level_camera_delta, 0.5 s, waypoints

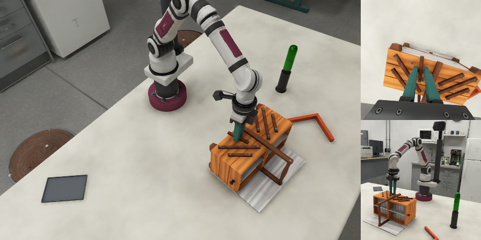R 146 755 535, 0 100 -1, 58 1 81, 17. Camera 921, -5 78 63, 100 6 0

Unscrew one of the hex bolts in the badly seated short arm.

R497485500500504500496
